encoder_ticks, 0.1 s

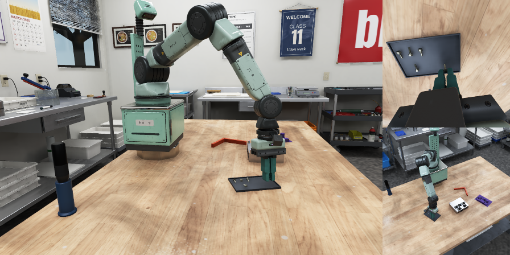R joints 39 61 19 94 -47 28 -102, 469 -277 38, 5 -10 -99, 92 40 0, 8. Camera 390 -1065 372, -21 95 -22, 98 21 -2
2496,2746,2263,3123,1511,2366,889,8

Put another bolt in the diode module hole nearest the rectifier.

2403,2701,2194,3174,1489,2324,1004,0
